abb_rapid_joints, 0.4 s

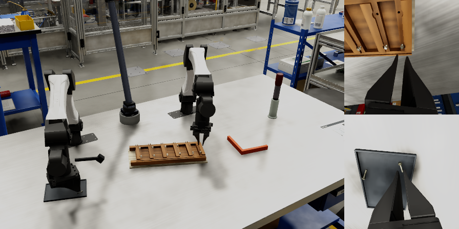R joints -22 25 96 60 90 70, 405 -395 28, -1 0 -100, 100 -3 -1, 8. L joints 26 28 80 58 87 -13, 434 121 75, 21 -15 -97, 63 78 1, 13. Camera 1417 -640 873, -75 47 -48, 52 85 2
T_ROB_R: MoveAbsJ [-21.9,24.8,95.7,59.8,90.3,69.8], vmax, fine, tool0;
T_ROB_R: g_MoveTo 8.1;
T_ROB_L: MoveAbsJ [25.9,27.7,79.8,58.0,87.4,-12.9], vmax, fine, tool0;
T_ROB_L: g_MoveTo 13.1;

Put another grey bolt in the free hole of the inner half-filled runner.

T_ROB_R: MoveAbsJ [-22.3,24.5,98.9,56.7,90.2,73.2], vmax, fine, tool0;
T_ROB_R: g_MoveTo 11.0;
